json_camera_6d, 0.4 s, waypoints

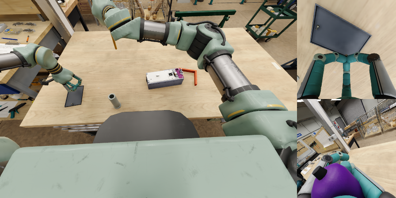R -217 -403 413, -55 -72 42, 39 22 89, 10, tips 0 -1 138, -14 -8 56, 18 -12 84. L -461 -74 633, 2 48 88, -93 -32 20, 0, tips 0 8 131, 7 -4 131, -6 -4 131. Base. Camera 558, 0 -49 -87
{"right": {"position": [-0.217, -0.403, 0.413], "rotation": [0.742, -0.652, -0.156, 0.385, 0.225, 0.895], "gripper": 0.010, "thumb": [0.000, -0.001, 0.138], "index": [-0.014, -0.008, 0.056], "middle": [0.018, -0.012, 0.084]}, "left": {"position": [-0.461, -0.074, 0.633], "rotation": [-0.379, 0.816, -0.436, -0.925, -0.322, 0.201], "gripper": 0.000, "thumb": [0.000, 0.008, 0.131], "index": [0.007, -0.004, 0.131], "middle": [-0.006, -0.004, 0.131]}, "base": [0.000, 0.000, 0.000]}

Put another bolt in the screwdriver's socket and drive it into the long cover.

{"right": {"position": [-0.217, -0.403, 0.412], "rotation": [0.740, -0.654, -0.156, 0.390, 0.229, 0.892], "gripper": 0.000, "thumb": [0.000, 0.001, 0.137], "index": [0.011, 0.012, 0.019], "middle": [-0.023, 0.002, 0.021]}, "left": {"position": [-0.414, -0.099, 0.607], "rotation": [0.116, 0.906, -0.407, -0.958, 0.210, 0.193], "gripper": 0.000, "thumb": [0.000, 0.006, 0.131], "index": [0.004, -0.002, 0.129], "middle": [-0.004, -0.002, 0.129]}, "base": [0.000, 0.000, 0.000]}
